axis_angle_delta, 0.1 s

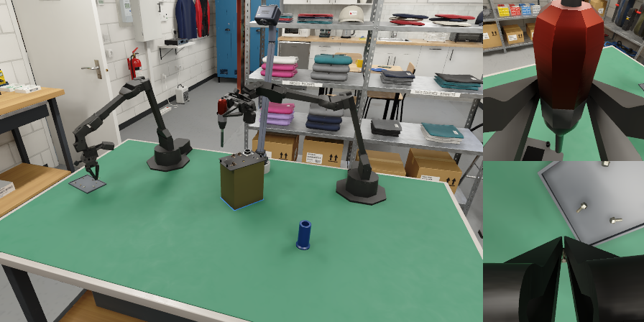R 382 -637 817, -3 15 -99, -68 -73 -9, 2. L 288 -80 1131, 82 -48 -32, -50 -86 2, 33. Camera 1341 318 1507, -85 -26 -45, -29 96 0

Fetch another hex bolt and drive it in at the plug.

right position: -0.1 -3.6 -0.6; rotation: -0.87 -0.20 0.45 4.9; gripper: 0.0
left position: 0.0 0.0 0.0; rotation: 0.74 -0.45 -0.49 0.1; gripper: 2.3
